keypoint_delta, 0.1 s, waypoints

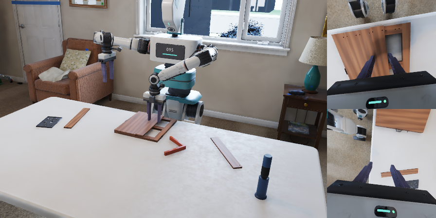R -337 533 1817, 0 100 0, -40 0 -92, 68. L -35 732 1648, 0 100 0, 92 0 -38, 53. Base. Camera 767, 1 37 93, 100 -3 0

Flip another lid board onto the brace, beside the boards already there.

R499500501 L500500499500499502500499502 B500500500
